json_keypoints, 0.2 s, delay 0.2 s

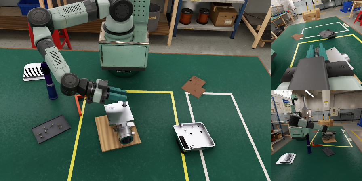R 410 5 174, 0 97 -26, 100 0 1, 19. Camera 1090 14 869, -72 4 -70, 1 100 5
{"arm": {"points": [409.8, -111.3, 205.2, 390.6, 4.6, 174.0, 429.3, 4.6, 174.4]}}

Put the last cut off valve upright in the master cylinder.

{"arm": {"points": [409.6, -111.4, 198.6, 394.7, 4.5, 167.6, 425.0, 4.6, 168.0]}}
